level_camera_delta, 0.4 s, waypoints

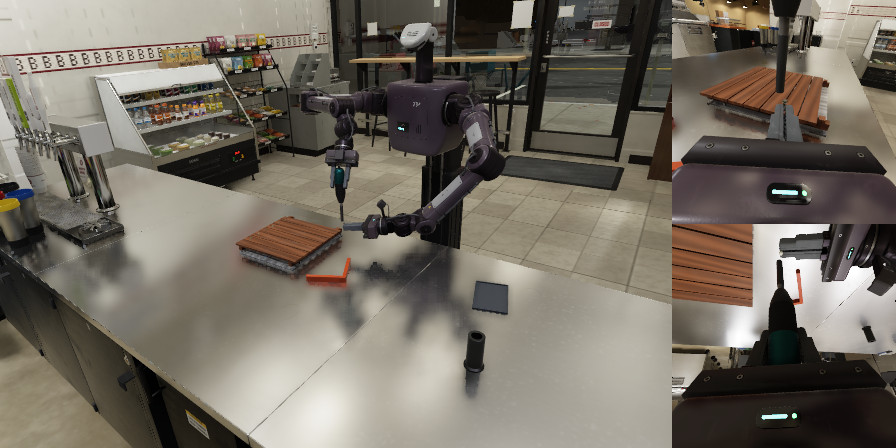R -19 489 1393, -17 82 -55, 95 0 -30, 36. L 1 661 1409, -95 12 29, 30 0 95, 2. Base. Camera 751, -2 42 91, 100 6 0

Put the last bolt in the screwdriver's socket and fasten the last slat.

R505501499500500500490 L500500500500500500498 B500500500
